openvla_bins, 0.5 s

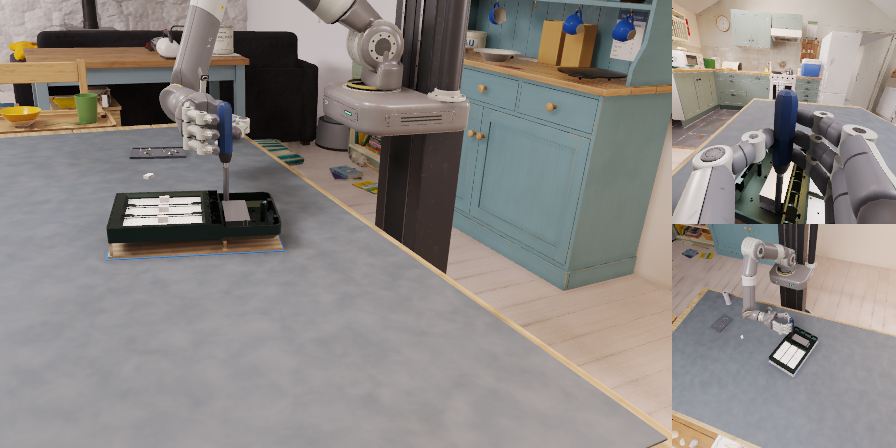R -222 -179 1230, 48 39 -79, -87 12 -47, 21, tips 0 -23 175, 30 22 177, 0 21 177, -30 20 178. Base. Camera 490, 5 -93 -37

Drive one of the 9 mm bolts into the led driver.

128 129 128 128 128 128 10 128 128 128 128 128 128 128 128 128 128 128 128 128 128 128
